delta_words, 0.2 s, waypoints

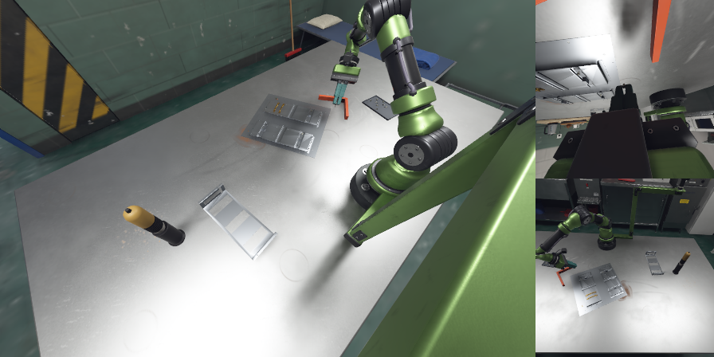R 283 455 651, -18 79 -59, 96 1 -28, 5. Camera 531, 0 85 52, 100 0 0

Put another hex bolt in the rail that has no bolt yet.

R left 30 up 1 near 6 tipaway 4 ccw 18 close 5
